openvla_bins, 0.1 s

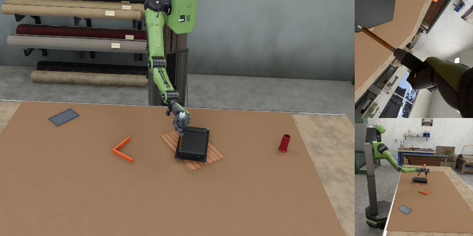R -2 49 1521, -34 60 -73, 94 26 -22, 0, tips 35 63 103, 20 38 68, 5 37 67, -9 34 61. Base. Camera 1953, 4 -80 -60

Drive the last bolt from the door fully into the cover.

128 127 127 128 128 128 0 128 128 128 128 129 129 128 128 128 128 128 128 128 128 128
